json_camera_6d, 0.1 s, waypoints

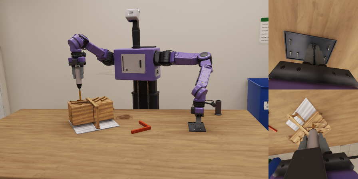R -351 -81 1551, 4 98 21, -99 0 15, 35. L 387 219 1493, 2 98 22, -16 22 -96, 8. Base. Camera 1324, -4 -98 -21
{"right": {"position": [-0.351, -0.081, 1.551], "rotation": [-0.147, 0.215, -0.965, -0.988, 0.004, 0.152], "gripper": 0.035}, "left": {"position": [0.387, 0.219, 1.493], "rotation": [0.987, 0.018, -0.162, -0.162, 0.220, -0.962], "gripper": 0.008}, "base": [0.000, 0.000, 0.000]}

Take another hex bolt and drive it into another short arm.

{"right": {"position": [-0.351, -0.083, 1.550], "rotation": [-0.134, 0.217, -0.967, -0.991, 0.003, 0.137], "gripper": 0.001}, "left": {"position": [0.387, 0.218, 1.493], "rotation": [0.987, 0.019, -0.159, -0.159, 0.216, -0.963], "gripper": 0.000}, "base": [0.000, 0.000, 0.000]}
